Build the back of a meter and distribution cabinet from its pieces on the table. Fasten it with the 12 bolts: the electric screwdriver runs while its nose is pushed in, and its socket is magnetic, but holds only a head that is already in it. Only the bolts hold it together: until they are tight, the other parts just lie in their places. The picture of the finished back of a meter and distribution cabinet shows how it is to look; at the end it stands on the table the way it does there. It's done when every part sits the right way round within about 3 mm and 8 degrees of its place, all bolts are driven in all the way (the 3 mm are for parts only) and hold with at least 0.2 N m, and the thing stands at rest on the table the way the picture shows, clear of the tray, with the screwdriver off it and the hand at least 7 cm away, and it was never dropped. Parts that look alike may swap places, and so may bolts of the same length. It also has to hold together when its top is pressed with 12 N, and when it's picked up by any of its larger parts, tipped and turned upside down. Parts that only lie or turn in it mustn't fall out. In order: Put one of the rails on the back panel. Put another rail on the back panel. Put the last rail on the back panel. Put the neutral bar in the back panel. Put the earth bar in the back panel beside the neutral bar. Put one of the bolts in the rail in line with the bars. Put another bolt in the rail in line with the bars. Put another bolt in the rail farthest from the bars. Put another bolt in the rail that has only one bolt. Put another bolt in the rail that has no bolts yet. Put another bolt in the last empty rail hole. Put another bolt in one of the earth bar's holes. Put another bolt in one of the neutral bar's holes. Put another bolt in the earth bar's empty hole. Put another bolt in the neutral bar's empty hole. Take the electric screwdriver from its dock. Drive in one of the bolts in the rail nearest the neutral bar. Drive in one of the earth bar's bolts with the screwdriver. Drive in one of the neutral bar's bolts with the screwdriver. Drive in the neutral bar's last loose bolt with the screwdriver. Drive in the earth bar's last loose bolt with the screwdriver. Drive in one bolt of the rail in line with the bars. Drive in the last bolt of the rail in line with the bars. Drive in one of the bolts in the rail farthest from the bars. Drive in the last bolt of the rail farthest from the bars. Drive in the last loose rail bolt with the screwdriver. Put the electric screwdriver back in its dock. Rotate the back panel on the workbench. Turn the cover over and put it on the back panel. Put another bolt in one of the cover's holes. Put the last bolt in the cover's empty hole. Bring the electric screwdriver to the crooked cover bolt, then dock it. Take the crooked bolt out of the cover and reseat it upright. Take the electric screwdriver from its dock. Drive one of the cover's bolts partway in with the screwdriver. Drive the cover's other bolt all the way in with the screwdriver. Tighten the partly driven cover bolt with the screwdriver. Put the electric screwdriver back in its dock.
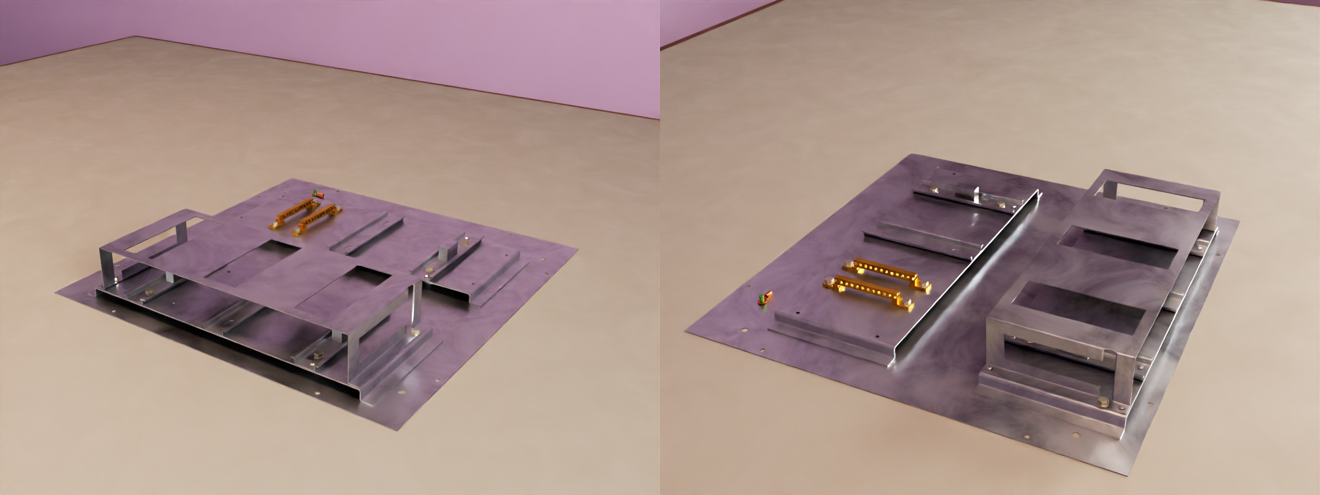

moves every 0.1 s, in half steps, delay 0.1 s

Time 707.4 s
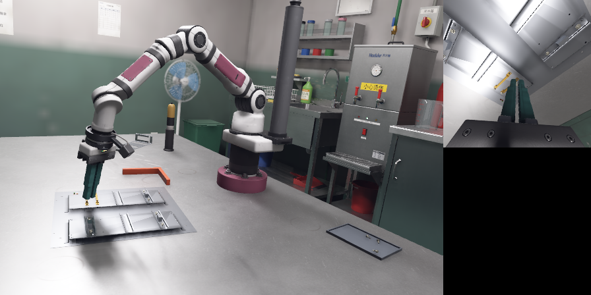C513 R420586451481598509451499413005

hold
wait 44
R500502500
R500504500
R500506498
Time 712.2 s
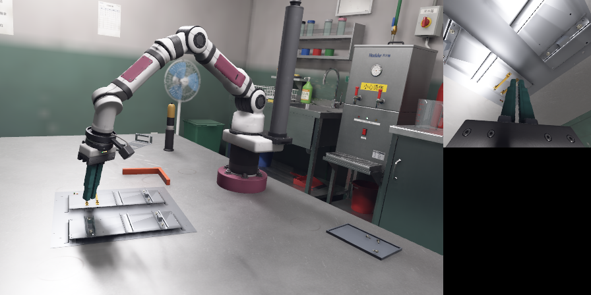C513 R420586451481598509451499413005

R500508498
R500510500
R500510500
R500508500
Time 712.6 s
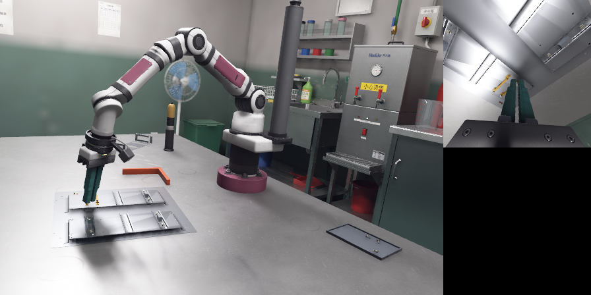C513 R421588450481598509451499413005

hold
R500502500
hold
hold
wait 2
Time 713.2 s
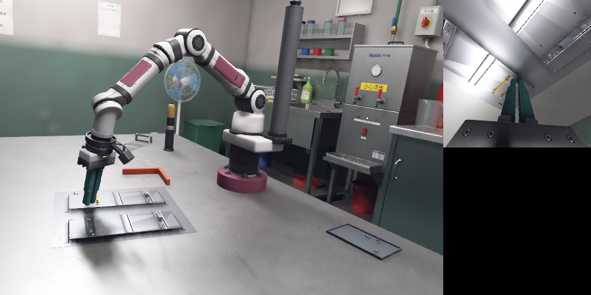C513 R421589450481598509451499413005

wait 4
R500502500
R502504500
hold
R500504500
R498504498
